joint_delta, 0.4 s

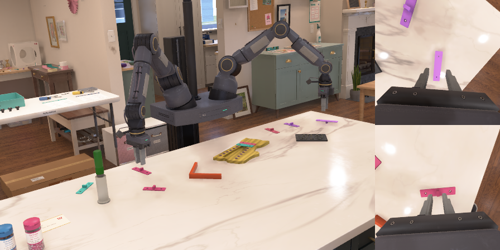R joints 37 41 -20 90 0 36 29, 353 -554 808, -1 0 -100, -98 -19 0, 24. L joints 32 44 -14 75 -7 48 -12, 449 541 847, 0 0 -100, -41 91 0, 42. Torso joints 539. Base. Camera 1846 -1270 1434, -80 52 -28, 56 83 -7

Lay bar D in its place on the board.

R511532506497507471497500
